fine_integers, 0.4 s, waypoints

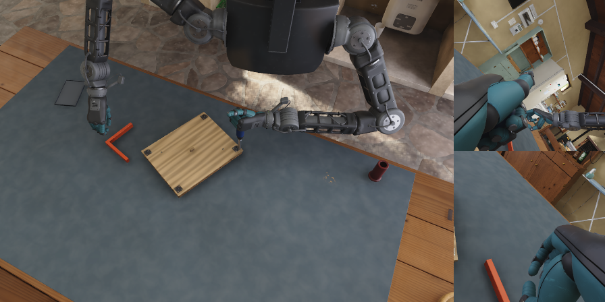R 260 -589 127, 0 1 -100, 100 0 0, 3, tips 17 34 106, 18 60 108, 6 43 74, -10 40 66. L 203 -150 235, -50 -86 8, -86 50 -9, 0, tips 55 -100 78, 22 -33 64, 5 -30 61, -11 -28 61. Base. Camera 987 -71 1172, -54 -5 -84, -10 100 0
25990,-58869,12745,-22197,-22124,-75,257,1732,3404,10613,1826,5988,10803,641,4335,7387,-994,4022,6617,20266,-14956,23498,7165,-13885,9009,0,5464,-9952,7811,2241,-3274,6370,506,-2985,6112,-1090,-2846,6117,0,0,0

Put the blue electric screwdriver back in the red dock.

26000,-58859,12746,-22198,-22126,-78,226,1739,3384,10618,1840,6017,10800,637,4334,7395,-993,4022,6627,20328,-14949,32866,7105,-13834,9058,0,5455,-9950,7815,2211,-3495,6218,512,-3399,5666,-1130,-3094,5755,-2,1,0
